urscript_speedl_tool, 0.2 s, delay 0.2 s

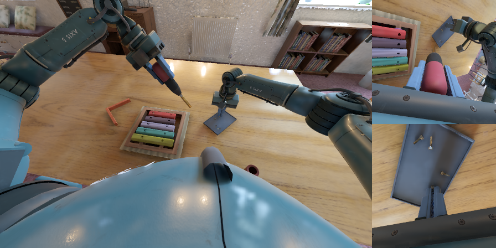R 178 481 430, 0 100 0, -97 0 23, 3. L -69 244 385, 57 82 -10, 81 -57 -14, 35. Base. Camera 497, 0 80 60, 100 0 0

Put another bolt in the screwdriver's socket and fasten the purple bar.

speedl(in_tool([0.000, 0.000, 0.000, 0.00, 0.00, 0.00]), a=5) # right
rq_move(255) # right
speedl(in_tool([0.000, 0.000, 0.000, 0.00, 0.00, 0.00]), a=5) # left
rq_move(255) # left
set_base([0.000, 0.000, 0.00])
